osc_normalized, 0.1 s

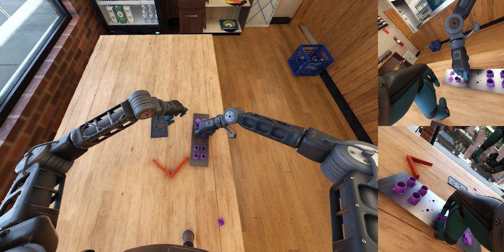R 492 -44 7, -1 3 -100, -9 100 3, 7, tips 17 31 106, 18 63 108, 6 44 67, -10 42 60. L 500 99 142, 0 0 -100, -71 71 0, 18, tips 17 -23 107, 17 -71 107, 7 -43 74, -10 -40 66. Base. Head 7 65. Camera 220 7 686, 42 5 -91, 12 -99 0

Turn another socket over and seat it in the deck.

[-0.003, -0.001, 0.000, -0.006, 0.012, 0.001, 0.93, 0.000, 0.000, 0.000, 0.000, 0.000, 0.000, 0.000, 0.000, 0.000, 0.000, 0.000, 0.000, 0.000, 0.000, 0.000, 0.000, 0.000, 0.000, 0.61, 0.000, 0.000, 0.000, 0.000, 0.000, 0.000, 0.000, 0.000, 0.000, 0.000, 0.000, 0.000, 0.000, 0.000, 0.000, 0.000, 0.000]
